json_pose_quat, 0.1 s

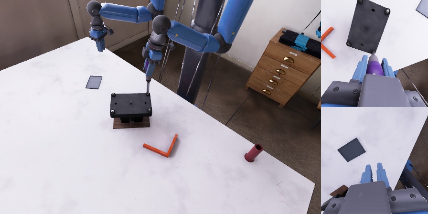R 366 -380 184, 0 0 -100, -93 -36 0, 15. L 389 12 260, 18 -11 -98, -55 -84 0, 35. Base. Camera 935 494 835, -54 -38 -75, -65 75 9
{"right": {"position": [0.366, -0.380, 0.184], "rotation": [0.001, 0.824, -0.566, -0.002], "gripper": 0.015}, "left": {"position": [0.389, 0.012, 0.260], "rotation": [0.030, 0.953, -0.283, 0.102], "gripper": 0.035}, "base": [0.000, 0.000, 0.000]}

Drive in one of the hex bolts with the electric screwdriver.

{"right": {"position": [0.367, -0.380, 0.183]}, "left": {"position": [0.389, 0.012, 0.256], "rotation": [0.031, 0.953, -0.284, 0.102], "gripper": 0.025}}
